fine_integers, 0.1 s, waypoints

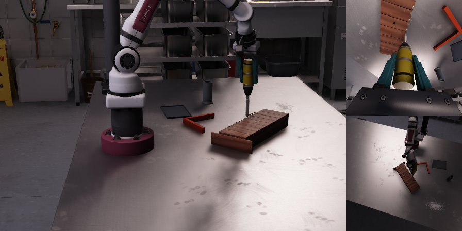R 413 127 184, 15 26 -95, -86 50 0, 37. Camera 49 -1636 621, 6 95 -30, 100 -6 -1
41299,12655,18407,-14320,24901,2173,3698

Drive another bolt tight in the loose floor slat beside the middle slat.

41290,12642,18162,-14357,24949,2066,2728
